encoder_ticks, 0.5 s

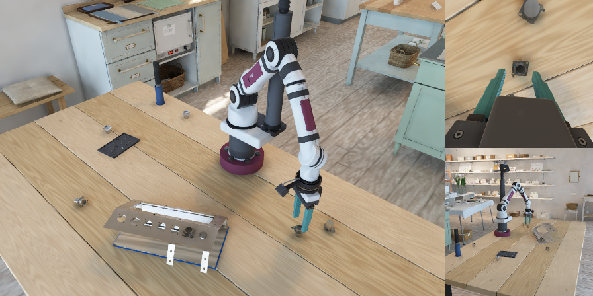R joints -66 37 106 -12 42 -94, 158 361 60, 0 0 -100, 51 86 0, 46. Camera 838 678 850, -59 -55 -59, -68 73 0
1292,2472,3258,1916,2532,980,46

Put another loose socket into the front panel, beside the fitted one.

1290,2489,3257,1912,2507,998,46
